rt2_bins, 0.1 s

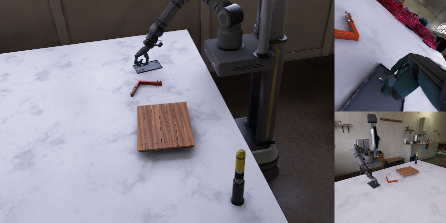R 531 -106 779, 4 22 -97, 98 19 8, 4, tips 15 27 90, 15 52 92, 6 36 62. Base. Camera 641 1726 1802, -10 -80 -59, -98 17 -6

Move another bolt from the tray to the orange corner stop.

0 128 128 125 128 128 128 240 128 128 128 128 128 128 128 128 128 128 128 128
